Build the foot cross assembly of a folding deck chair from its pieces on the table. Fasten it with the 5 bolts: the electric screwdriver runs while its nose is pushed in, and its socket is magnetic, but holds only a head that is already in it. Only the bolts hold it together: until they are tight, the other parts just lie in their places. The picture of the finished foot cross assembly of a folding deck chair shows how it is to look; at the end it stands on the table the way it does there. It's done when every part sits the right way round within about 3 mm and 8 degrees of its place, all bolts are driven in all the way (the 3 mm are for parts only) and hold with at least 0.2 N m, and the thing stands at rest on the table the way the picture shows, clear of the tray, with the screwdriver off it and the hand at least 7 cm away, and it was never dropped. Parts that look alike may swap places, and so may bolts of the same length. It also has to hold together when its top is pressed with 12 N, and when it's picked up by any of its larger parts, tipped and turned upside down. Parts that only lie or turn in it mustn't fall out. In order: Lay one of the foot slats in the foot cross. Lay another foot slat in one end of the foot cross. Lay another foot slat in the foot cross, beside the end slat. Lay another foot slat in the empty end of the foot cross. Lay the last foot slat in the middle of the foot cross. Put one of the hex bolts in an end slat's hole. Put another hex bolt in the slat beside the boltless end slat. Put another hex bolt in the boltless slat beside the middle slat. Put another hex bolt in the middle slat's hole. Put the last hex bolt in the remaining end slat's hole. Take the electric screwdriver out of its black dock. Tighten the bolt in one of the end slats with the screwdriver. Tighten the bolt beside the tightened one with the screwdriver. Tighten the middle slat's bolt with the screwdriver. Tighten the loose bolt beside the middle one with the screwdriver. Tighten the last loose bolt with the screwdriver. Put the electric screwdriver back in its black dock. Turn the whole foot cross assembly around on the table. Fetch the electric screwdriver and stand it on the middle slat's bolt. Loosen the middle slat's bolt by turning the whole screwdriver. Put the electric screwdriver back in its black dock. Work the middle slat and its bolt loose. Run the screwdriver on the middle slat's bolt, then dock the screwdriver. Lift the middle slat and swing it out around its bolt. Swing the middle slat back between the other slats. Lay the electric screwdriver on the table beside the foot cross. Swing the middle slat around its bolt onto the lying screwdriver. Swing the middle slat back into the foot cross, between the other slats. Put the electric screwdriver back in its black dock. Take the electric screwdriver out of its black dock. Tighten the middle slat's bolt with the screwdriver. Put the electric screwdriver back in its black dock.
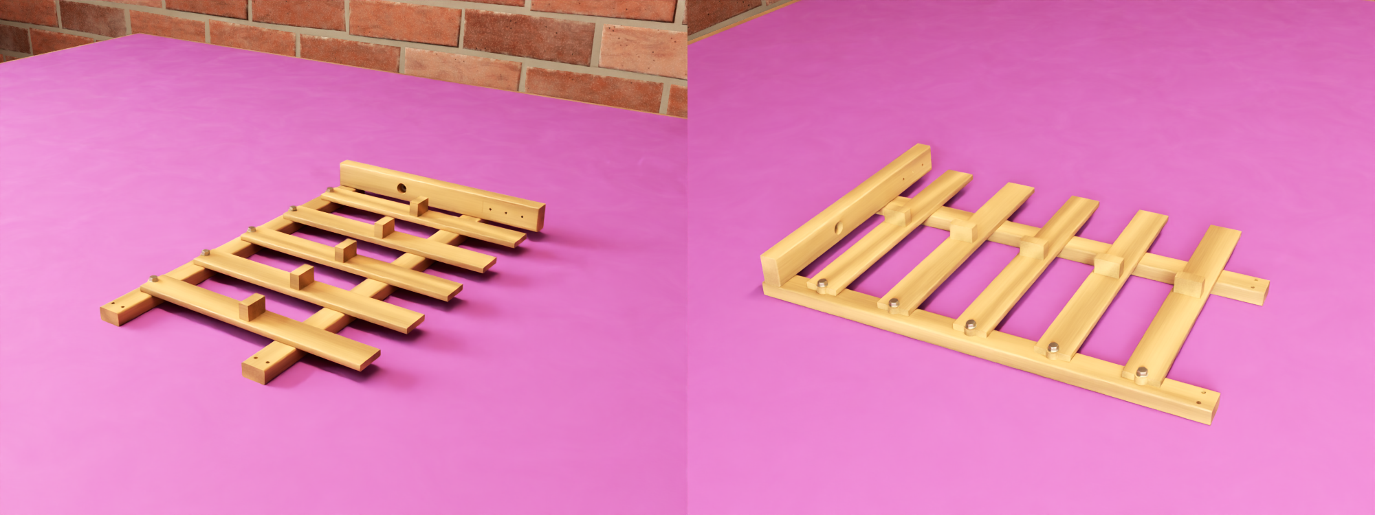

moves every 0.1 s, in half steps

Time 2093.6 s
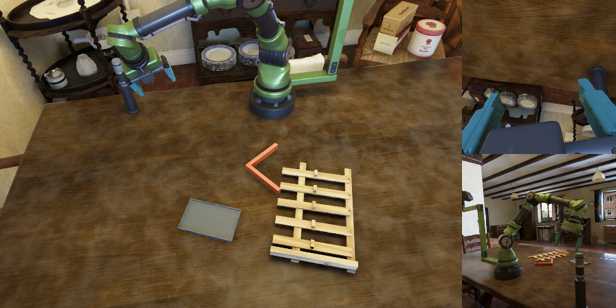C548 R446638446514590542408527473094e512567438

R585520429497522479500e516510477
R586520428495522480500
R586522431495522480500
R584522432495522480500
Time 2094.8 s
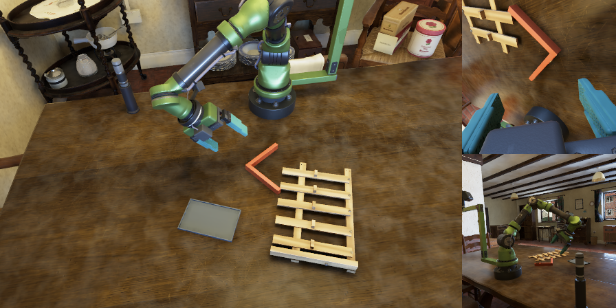C548 R502652400564576512423563507094e524572427

R578518428489518483500
R576520429491518484500
R577520431488518484500
R577522431488518484500e535520479
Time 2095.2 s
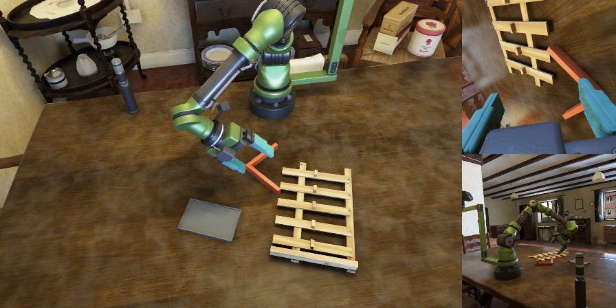C548 R519656384574568497433573511094e531575423

R577522431489516485500
R567530440491514487500
R555538451490512490500
R538542465493508493500
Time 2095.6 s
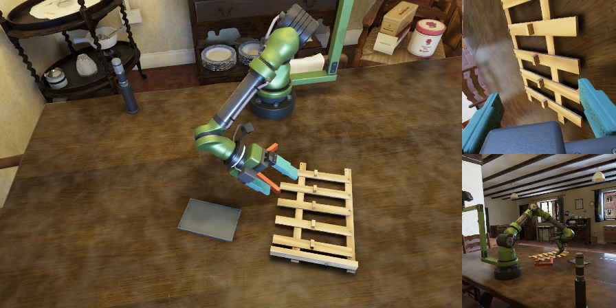C548 R533664371579560486441580513094e537581417

R521540478496506496500e514532476
R509534489496504498500
R504526496
R500518500
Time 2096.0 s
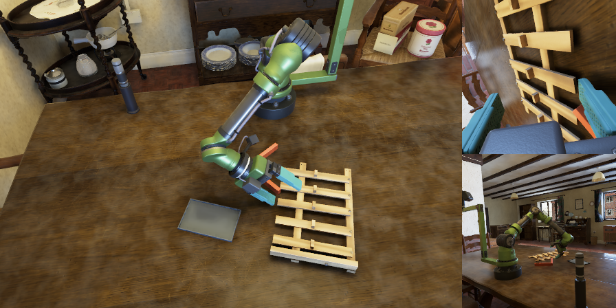C548 R535671369579559483443581512094e539587413

R497510500
hold
R500502500
hold
R500500500
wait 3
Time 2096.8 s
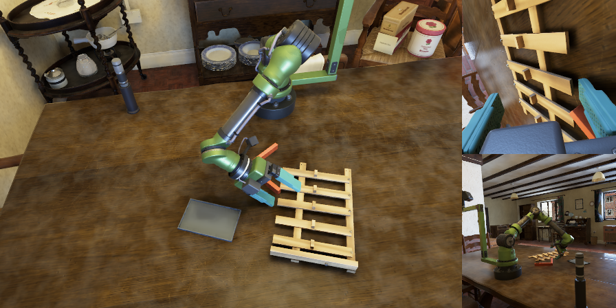C548 R535672369579559483442581512094e539588413

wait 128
R501502499
R503504500
R503506500
R503506500
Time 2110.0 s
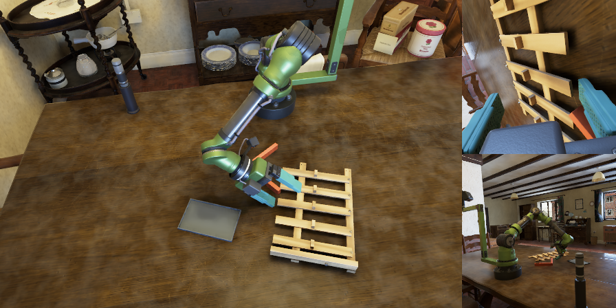C548 R535672369579559483443581512094e539588412

R506504500
R506504500
R506504500
hold
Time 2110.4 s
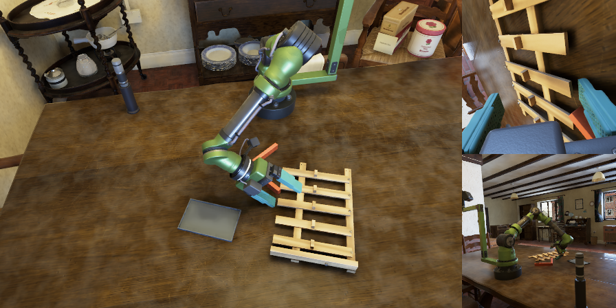C548 R535673369579559483442580512094e539588412

hold
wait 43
R506502500
R506500500
R507500499
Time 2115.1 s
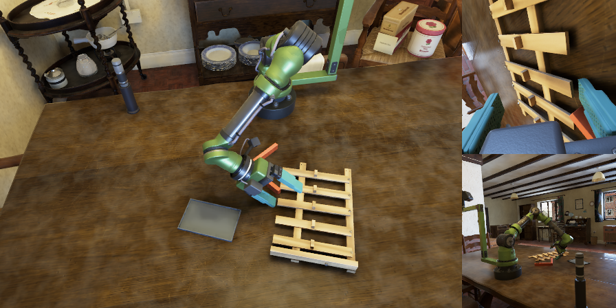C548 R536673369579559483442580512094e540588412

R507500499
R507500499
R507500499
R504498499
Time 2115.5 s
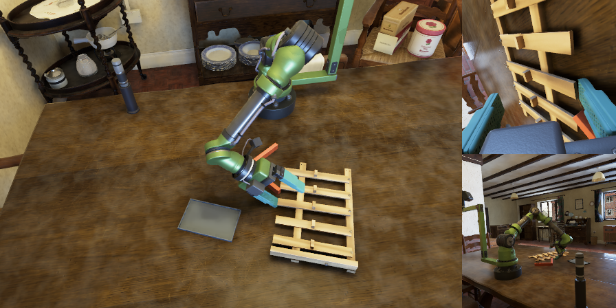C548 R537673369579559483442581512094e540588413

R503498497500500497500
R501496499499500496500
R500494500499500493500
R500492500499500493500
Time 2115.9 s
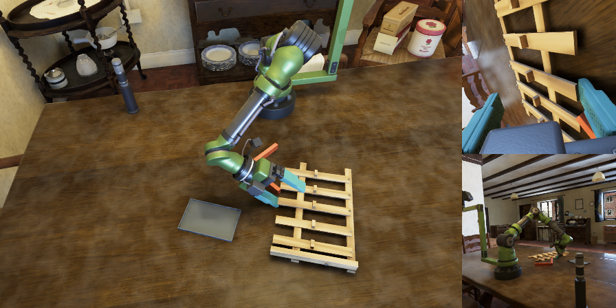C548 R538672369581556483445583512094e539588412

R501490499499500493500
R501490499497500491500
R501492499497500491500
R503494500499500493500
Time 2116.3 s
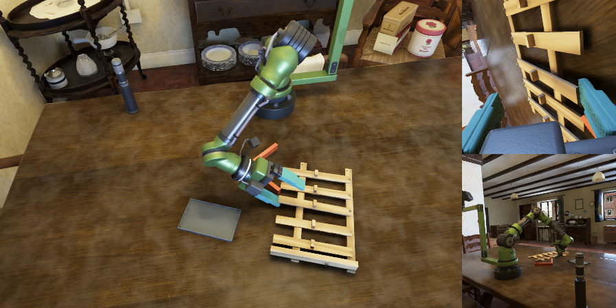C548 R538670368584551482450586511094e536588412

hold
R500500500
hold
hold
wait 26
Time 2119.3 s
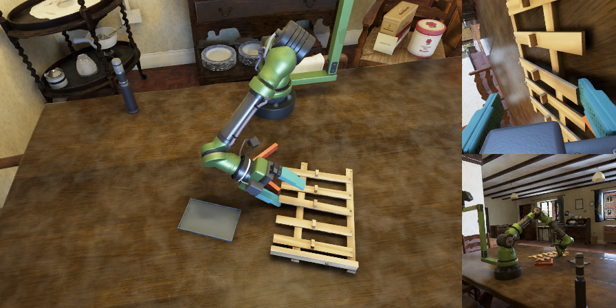C548 R538670369585550482451587511094e536588412

hold
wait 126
R501498501499500496500
R501496501497502491500
R501494501498502489500
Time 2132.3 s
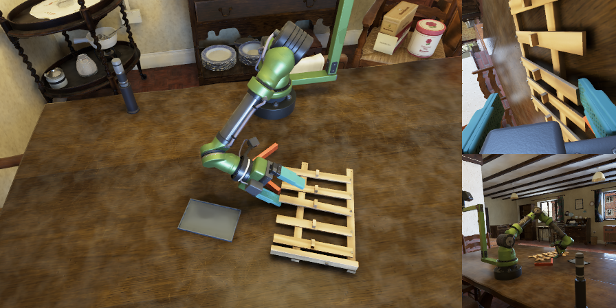C548 R538669369586547481454588510094e534588412

R500492500496502487500
R500494500496500487500
R501494499498500489500
R506496497500500492500
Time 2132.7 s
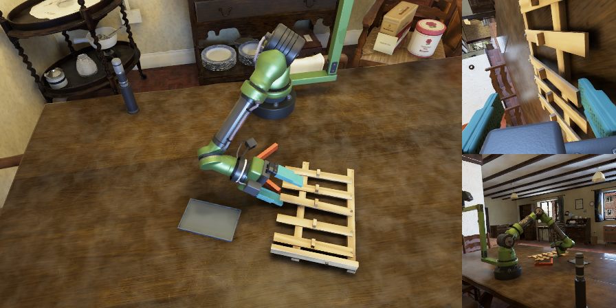C548 R538668369590539480461592508094e530589412

R509498497500500494500
R514498498499500496500
R516498496
R516498496
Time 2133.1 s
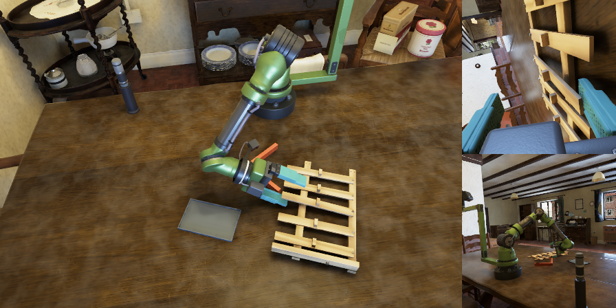C548 R541667368591536479465593508094e530589412

R514500498e517502498
R511500498
R507500499
R506500500
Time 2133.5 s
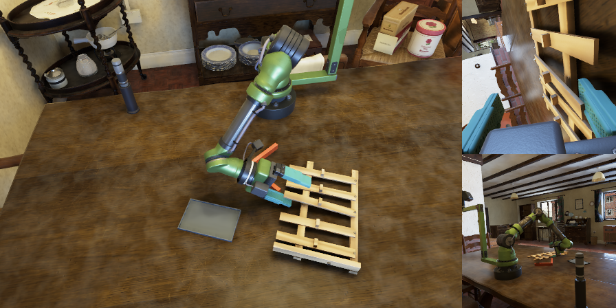C548 R543667368591536479465593508094e533590411

R503500500
hold
hold
hold
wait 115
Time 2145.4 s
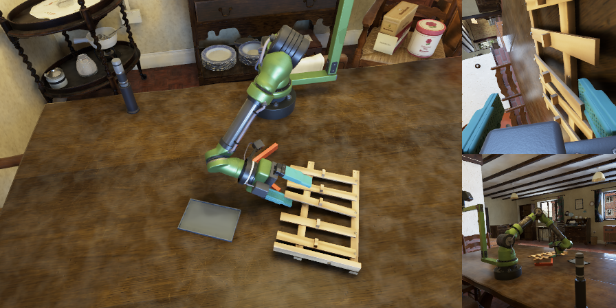C548 R544667368591536479465593508094e533590411

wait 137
R500500500500500500496
R500502500
R499504499503500500491
R499504499504502502500
R499502499507502502496
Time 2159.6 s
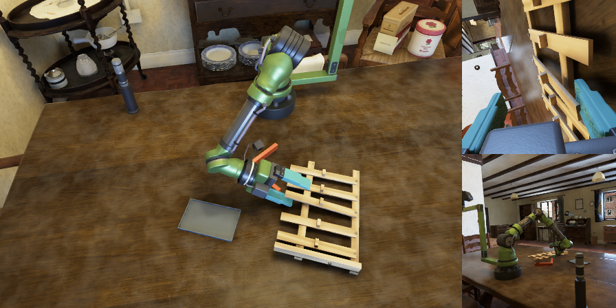C548 R544668367591537479465593510081e533590411

R499502499508502500500
R497504497511504500495
R497504497513504502500
R497504497513504502496
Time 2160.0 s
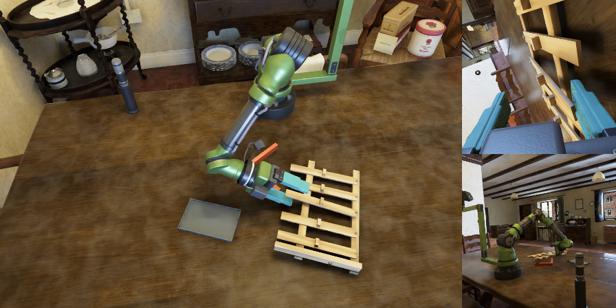C548 R543669367590539480464591519073e535591411

R497504497515504502500
R497504497515506502495
R499504496517506501500
R499506496520506501500
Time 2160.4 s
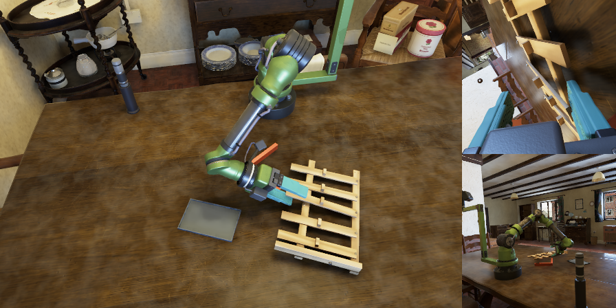C548 R543670366589542482465588532068e537592410

R497506497521508502500
R497506497520508504500
R499506496520506504500
R499506496521506502500e516514493
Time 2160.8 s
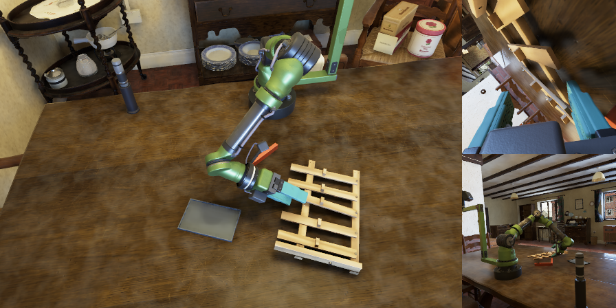C548 R542671365587547484465580548068e539593409

R499506496523508501500
R499506496521508502500
R499506496521508502500
R497506497521506502500
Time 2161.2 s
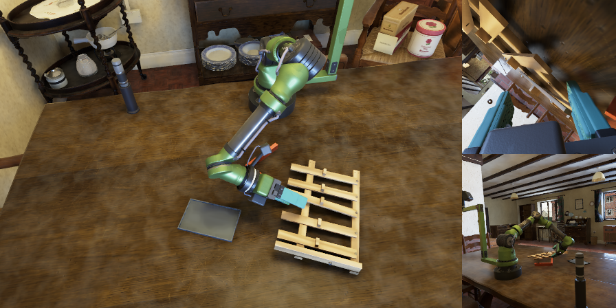C548 R542673365585551488467570563068e542596408

R499506499518506502500
R497506500518506502500
R499506499518506502500
R499506499515506502500
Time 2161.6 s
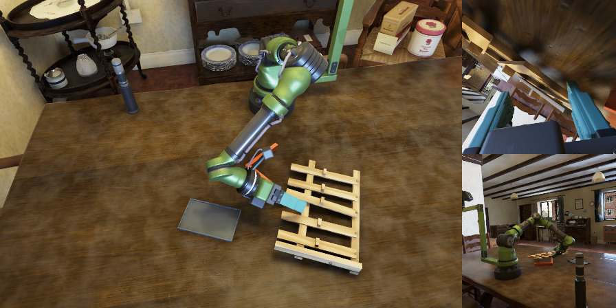C548 R541674364584554491469560573068e543598407

R499506499514506500500
R497506500514506500500
R499504499513504502500
R500504500510502502500
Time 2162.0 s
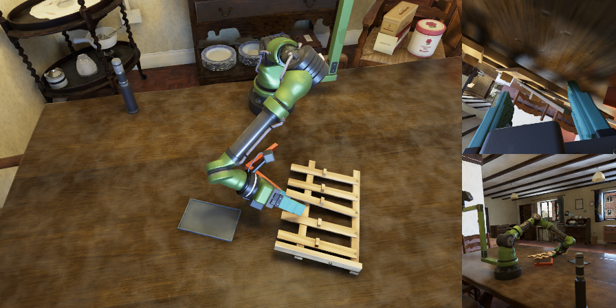C548 R541675364583555494471552580068e544600407

R500504500508502500500
R500502500506502500500
R500500500503502500500
R500500500
